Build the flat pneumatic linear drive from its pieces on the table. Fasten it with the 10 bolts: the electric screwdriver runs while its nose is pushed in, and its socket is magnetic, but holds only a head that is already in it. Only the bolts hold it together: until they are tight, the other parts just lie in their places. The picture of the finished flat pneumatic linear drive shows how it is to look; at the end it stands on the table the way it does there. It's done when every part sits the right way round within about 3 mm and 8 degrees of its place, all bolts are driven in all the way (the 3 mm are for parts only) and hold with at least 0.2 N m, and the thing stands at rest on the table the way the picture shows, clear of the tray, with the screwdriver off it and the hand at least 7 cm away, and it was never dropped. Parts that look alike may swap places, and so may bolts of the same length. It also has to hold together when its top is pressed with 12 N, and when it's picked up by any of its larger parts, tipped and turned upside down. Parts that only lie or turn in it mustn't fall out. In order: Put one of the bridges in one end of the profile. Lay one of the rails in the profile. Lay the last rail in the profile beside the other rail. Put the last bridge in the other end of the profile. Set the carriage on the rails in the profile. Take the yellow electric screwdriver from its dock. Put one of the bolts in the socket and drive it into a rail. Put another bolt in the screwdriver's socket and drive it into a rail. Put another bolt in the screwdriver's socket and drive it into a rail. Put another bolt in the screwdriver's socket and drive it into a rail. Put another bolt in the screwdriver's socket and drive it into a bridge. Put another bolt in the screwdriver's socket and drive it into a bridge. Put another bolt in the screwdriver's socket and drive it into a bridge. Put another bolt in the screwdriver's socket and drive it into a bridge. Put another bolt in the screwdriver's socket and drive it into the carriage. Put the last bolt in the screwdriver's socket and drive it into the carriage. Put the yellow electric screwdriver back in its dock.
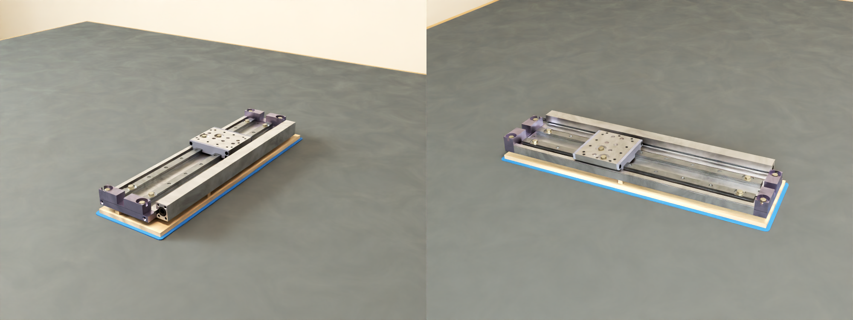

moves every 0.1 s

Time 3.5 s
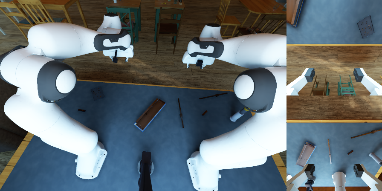C554 R593648420500600500600500492080e596564304 L459639426500600500400500509080e423562314

hold
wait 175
L495503499500498500480
L486507496500494500500
L475513492500490500500
L467519488500486500500
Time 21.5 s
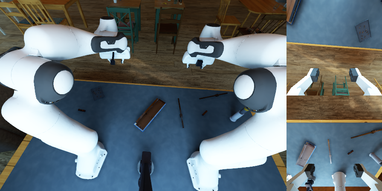C554 R593648420500600500600500492080e596564304 L451643424500600500400500498060e422562312

L461524486500484500500
L456526486500482500500
L455526487500482500500
L456525486500482500500
L458524484500482500500
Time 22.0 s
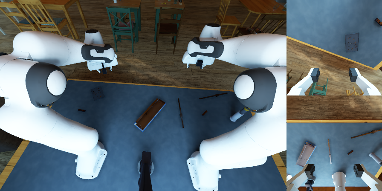C554 R593648420500600500600500492080e596564304 L428657416500600500406500465060e418561306

L459524483500482500500
L460525481500482501500
L459526479500482501500
L460527477500482500500
L461529476500482500500
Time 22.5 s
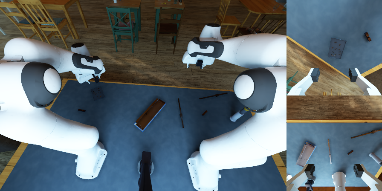C554 R593648420500600500600500492080e596564304 L407671405501600500424501435060e415560303

L464531475500482501500
L466530473500482501500
L469528471500482500500
L469528469500482500500
L470529468500482500500
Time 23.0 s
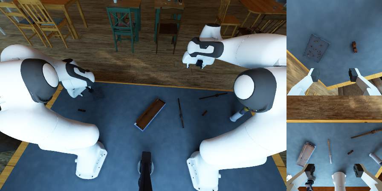C554 R593648420500600500600500492080e596564304 L391685391500600500448501415060e412560303

L470529468500482501500
L471528468500483501500
L472526470500484500500
L476522475499487500500
L484516483499491501500
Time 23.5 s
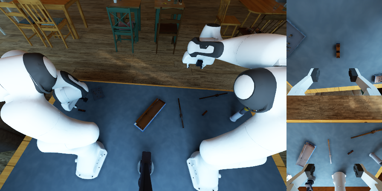C554 R593648420500600500600500492080e596564304 L375700374500600500478500403060e408561309

L491509492500495501500
L497503497
hold
hold
hold
hold
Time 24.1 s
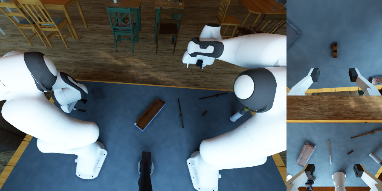C554 R593648420500600500600500492080e596564304 L373702373500600500480500402060e407562310

hold
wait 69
L500502500500500500467
L499509499
L498518499
L498525498
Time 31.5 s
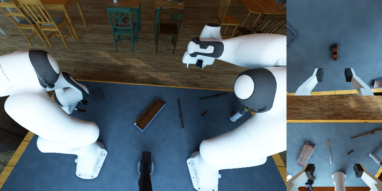C554 R593648420500600500600500492080e596564304 L373706373500600500480500402043e406563315

L499528498500501500500
L499524498
L499517499500501501500
L499508500
hold
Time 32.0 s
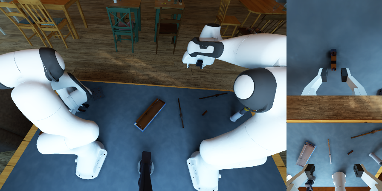C554 R593648420500600500600500492080e596564304 L373716372499600500479500402027e403568328

L500500500
hold
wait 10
L500503500
L500510499
L500515499
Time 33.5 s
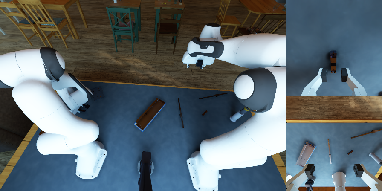C554 R593648420500600500600500492080e596564304 L373719372499600500479500402027e402570330

L501513500
L500507501
L500504501
L500504500
L500503500
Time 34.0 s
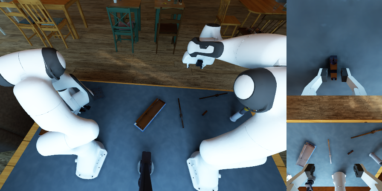C554 R593648420500600500600500492080e596564304 L373723372499600500479500402027e400573334

L500502501
L500502501
hold
hold
hold
L500500500500500500473
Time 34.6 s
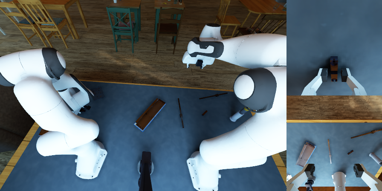C554 R593648420500600500600500492080e596564304 L373723372499600500479500402027e399573335

hold
hold
hold
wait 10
R495501498500500503500 L500491500
R489503495501500507500 L501480500
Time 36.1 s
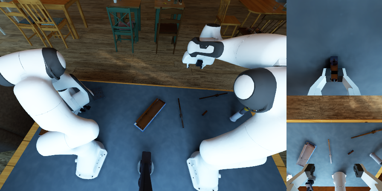C555 R593648420499600500600501492080e596564304 L373723372499600500479500402012e400572333

R487504494501500509500 L506468502500500499500
R487505494501500509500 L514463503499502497500
R483506492501500512500 L528463507499506492500
R478507491502500515500 L541468511499509487500
R476508489502500516500 L548472512500510484500
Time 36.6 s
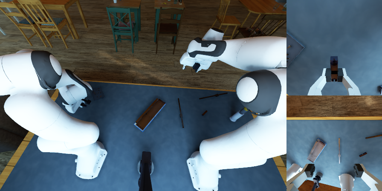C554 R583651416477597502597523492080e596563301 L384705375510600500472502404012e409562314

R475508488501500516500 L549474510500511484500
R475507488501500517500 L549475510501511484500
R476508489502500517500 L551477511501511484500
R476507490502500517500 L551478512502510483500
R475507490501500517500 L551478513502510483500
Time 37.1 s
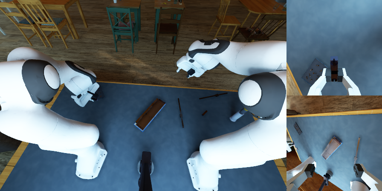C554 R570655410448586505585552493080e595562298 L410692381537593497456515411012e414560303

R474507489501500517500 L551479513503510483500
R474508488501500517500 L551481512504509483500
R474508487501500517500 L551481511504509483500
R474507487501500517500 L552480511504509483500
R474507487502500518500 L552481510505508483500
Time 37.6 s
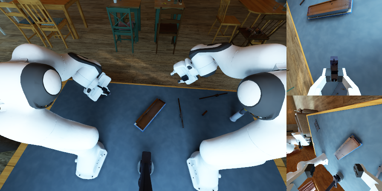C554 R557659404426567506567574494080e595562299 L435682387559580495449533421012e416560303

R474508488502500518500 L550482509506508483500
R475508488501500517500 L551482508506507484500
R475507488501500517500 L553482507507507484500
R476507489501500517500 L554482505507506483500
R476508489501500517500 L554482504507506483500
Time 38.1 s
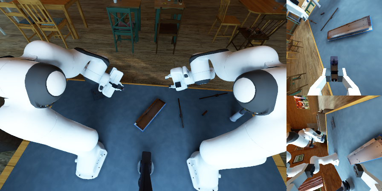C554 R542663397408537508537593497080e594564304 L465671391581558493452558434012e419561307

R477506492501500514500 L554482503508505483500
R478506495501500511500 L553485502508505483500
R478505496501500508500 L552486502508504483500
R478505496500500506500 L552488501508504484500
R481503498500500504500 L551490500507502487500
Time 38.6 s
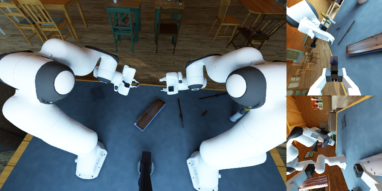C554 R530666394402519508519598499080e592567311 L494663392594533492467579449012e424562314

R486503499 L549495499504501491500
R490502500 L539500499
R491502500 L526504500
R494501500 L514503500
hold
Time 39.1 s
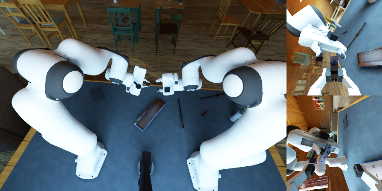C554 R524667393402517508517599498080e591567313 L511662392596526492473583452012e429565319

L501500500
hold
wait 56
R506499500 L497500500502501500500
R517499499500500500480 L492500501505501501500
R530500500503499498500 L495504502512503504500
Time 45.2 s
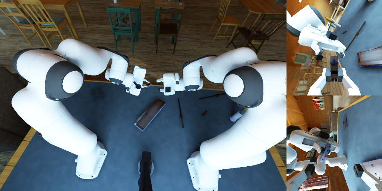C554 R527667393402517509517598498080e592567312 L510662392596527492472585455012e428564319

R540502501507498494500 L504510502521507508500
R545507503511497489500 L511515501526510511500
R548512505516495485500 L513517500527511512500
R549514506518493483500 L513518500527512512500
R550514507518492482500 L513517500526513512500
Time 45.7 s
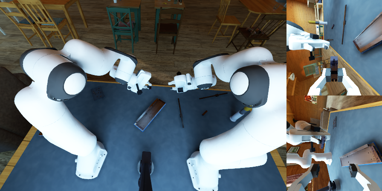C554 R551671395407535508536590523060e596566309 L514670393587548492452588503012e432565320

R549514507518490482500 L513516500525514512500
R550515507517489482500 L513517500525516512500
R550515509516489482500 L513518499524518512500
R548513510515488482500 L514518499523518512500
R548513509515486481500 L514517500522519512500
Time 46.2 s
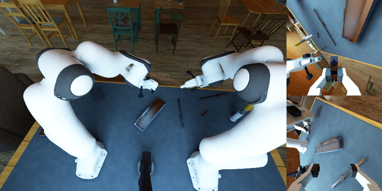C554 R577678399421561506553563557060e600566310 L521679393572569493445563555012e438568323

R549513507514485481500 L514517501521521512500
R550514507513485482500 L513517500519522512500
R552515507512484482500 L513517499518522512500
R553516508511483482500 L513517500518523512500
R551515509511482483500 L513517501517524512500
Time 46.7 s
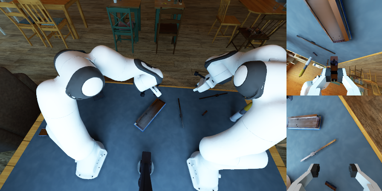C554 R605686403443582504546528584060e603568314 L528688393551586495467526591012e446573327

R551515509509482483500 L513517501515525513500
R551514508508482482500 L514516501513526513500
R549515508507481482500 L513516500512526513500
R549517508506480483500 L512516500511526512500
R549517509505479483500 L512517499509527513500
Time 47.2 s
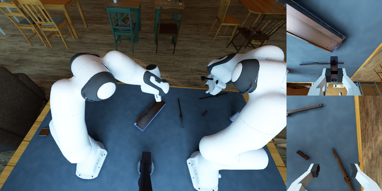C554 R631694408469595502517504598060e607573322 L535697394527596497513499599012e456579330

R551515509504479482500 L512517499507528513500e522515500
R548513509503480483500 L511517500506528513500
R544512507501482485500 L509518500505528513500
R535510505500486488500e502511514 L507520500503522511500
R524507503500490491500 L506521500502513506500
